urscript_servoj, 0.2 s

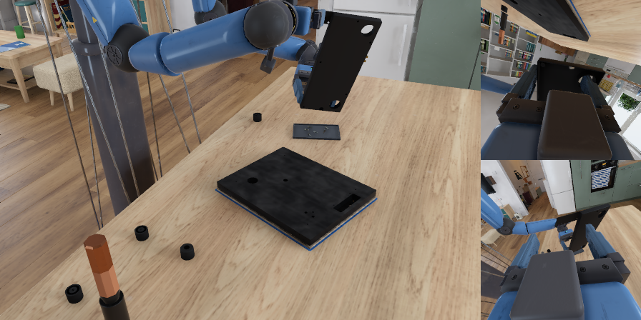R joints -7 20 90 86 -101 -67, 489 52 435, -26 96 -13, 96 26 -7, 94. L joints 39 -2 76 71 -88 85, 457 247 162, 56 -77 -31, 76 63 -18, 86. Torso joints 815. Base. Camera 925 -759 638, -51 69 -52, 82 58 -4
servoj([-0.1145, 0.3541, 1.5643, 1.4990, -1.7631, -1.1753]) # right
rq_move(0) # right
servoj([0.6745, -0.0317, 1.3198, 1.2467, -1.5321, 1.4777]) # left
rq_move(21) # left
set_torso([0.815])
set_base([0.000, 0.000, 0.0000])

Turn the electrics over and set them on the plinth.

servoj([-0.1588, 0.3894, 1.5125, 1.5979, -1.7508, -1.2273]) # right
servoj([0.5537, -0.0259, 1.2949, 1.3776, -1.5435, 1.3935]) # left
rq_move(129) # left
set_base([0.000, 0.000, 0.0002])
